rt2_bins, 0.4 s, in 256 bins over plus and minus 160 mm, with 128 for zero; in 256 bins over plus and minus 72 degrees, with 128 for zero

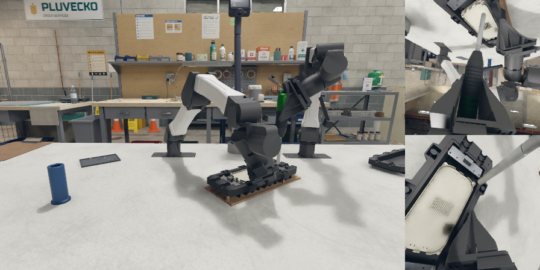R 390 46 52, -24 55 -80, 23 83 50, 2. L 327 89 209, -9 -84 -53, 98 -16 8, 35. Camera 1019 -143 312, -97 -3 -22, -3 100 0

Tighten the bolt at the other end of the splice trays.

0 128 128 128 128 128 128 248 128 128 128 128 128 128 171
